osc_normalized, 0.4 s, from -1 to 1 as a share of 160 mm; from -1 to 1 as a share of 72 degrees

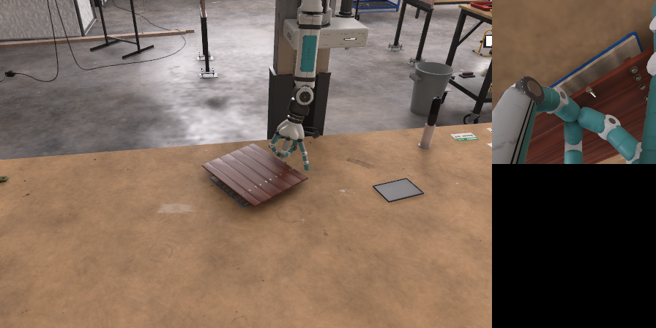R 525 -221 50, 17 -29 -94, 49 -81 34, 2, tips 0 -5 131, 100 -32 140, 7 9 132, -7 9 132, -100 -32 139. Base. Camera 1742 -530 864, -82 11 -56, 14 99 0

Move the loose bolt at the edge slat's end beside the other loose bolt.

[0.007, 0.003, -0.036, -0.043, -0.028, -0.002, 1.00, 0.000, 0.000, 0.000, 0.000, 0.000, 0.000, 0.000, 0.000, 0.000, 0.000, 0.000, 0.000, 0.000, 0.000, 0.000, 0.000, 0.000, 0.000]
